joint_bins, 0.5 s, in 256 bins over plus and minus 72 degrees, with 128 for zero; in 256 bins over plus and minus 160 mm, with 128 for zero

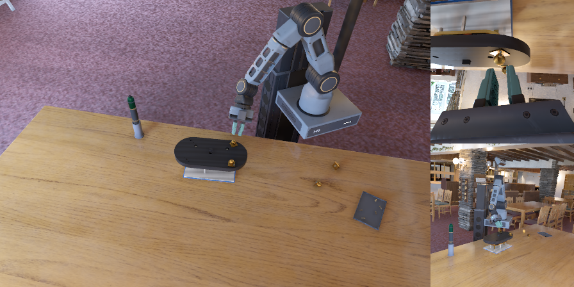R joints 94 21 127 82 34 36, 131 -431 155, 53 -41 -74, 44 88 -17, 17. Torso joints 480. Base. Camera 969 -854 1088, -63 25 -73, 35 94 1

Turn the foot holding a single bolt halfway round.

122 128 119 98 136 101 49 128 128 128 128
